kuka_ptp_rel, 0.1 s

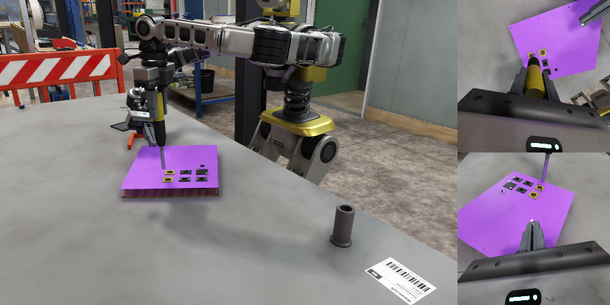R joints 62 50 -87 88 -42 41 -103, 469 -94 75, 8 87 -49, 96 6 27, 2. L joints 96 21 -88 76 -85 96 -4, 510 81 227, 0 0 -100, -87 -50 0, 30. Torso joints 379. Base. Camera 836 921 485, -50 -77 -39, -84 55 0

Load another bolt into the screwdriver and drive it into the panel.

R: PTP_REL {A1 -1.41, A2 -1.97, A3 1.15, A4 -0.89, A5 1.46, A6 -0.65, A7 -0.21}
R: GRIP(0.4)
L: GRIP(20.5)
